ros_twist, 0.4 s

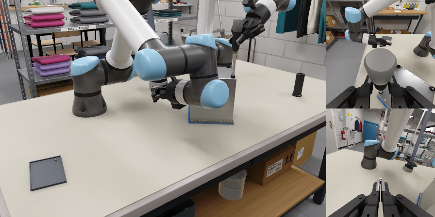R 455 -330 190, -97 2 -23, -3 98 21, 2. L 515 -12 338, 0 -82 -57, -100 0 0, 29. Camera 1220 -866 521, -74 54 -39, 59 81 0

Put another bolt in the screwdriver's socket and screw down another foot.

right_twist: {linear: {x: 0.019, y: 0.168, z: 0.049}, angular: {x: -0.36, y: 0.36, z: -0.46}}
right_gripper: {position: 0.000}
left_twist: {linear: {x: 0.000, y: 0.000, z: 0.000}, angular: {x: 0.00, y: 0.00, z: 0.00}}
left_gripper: {position: 0.019}
